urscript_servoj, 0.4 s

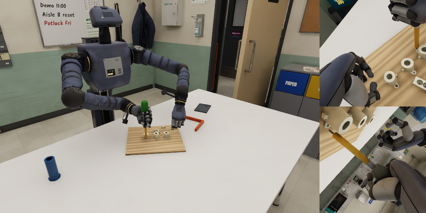R joints 76 26 -120 121 -22 -92 19, 524 -76 147, 88 -47 -7, 45 88 -15, 0, tips 36 62 103, 20 35 72, 6 33 72, -9 28 69, -21 28 68. L joints 66 42 -82 94 79 -45 4, 545 88 67, -13 -11 -99, -67 75 0, 3, tips 18 -34 106, 18 -60 108, 6 -43 74, -10 -40 66, -21 -39 60. Torso joints 665. Camera 1186 -616 624, -66 63 -41, 69 73 0
servoj([1.3208, 0.4455, -2.0959, 2.1033, -0.3842, -1.6081, 0.3295]) # right
rq_move(255) # right
set_thumb([0.036, 0.062, 0.103]) # right
set_index([0.020, 0.035, 0.072]) # right
set_middle([0.006, 0.033, 0.072]) # right
set_ring([-0.009, 0.028, 0.069]) # right
set_little([-0.021, 0.028, 0.068]) # right
servoj([1.1438, 0.7267, -1.4263, 1.6408, 1.3763, -0.7925, 0.0659]) # left
rq_move(248) # left
set_thumb([0.018, -0.034, 0.106]) # left
set_index([0.018, -0.060, 0.108]) # left
set_middle([0.006, -0.043, 0.074]) # left
set_ring([-0.010, -0.040, 0.066]) # left
set_little([-0.021, -0.039, 0.060]) # left
set_torso([0.665])

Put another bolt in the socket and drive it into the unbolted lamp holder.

servoj([1.3162, 0.4417, -2.0883, 2.1097, -0.3728, -1.6115, 0.3277]) # right
set_thumb([0.034, 0.066, 0.102]) # right
set_index([0.022, 0.046, 0.055]) # right
set_middle([0.005, 0.043, 0.057]) # right
set_ring([-0.010, 0.042, 0.050]) # right
set_little([-0.022, 0.041, 0.046]) # right
servoj([1.1436, 0.7275, -1.4263, 1.6422, 1.3754, -0.7922, 0.0668]) # left
set_thumb([0.018, -0.033, 0.106]) # left
set_ring([-0.010, -0.041, 0.066]) # left
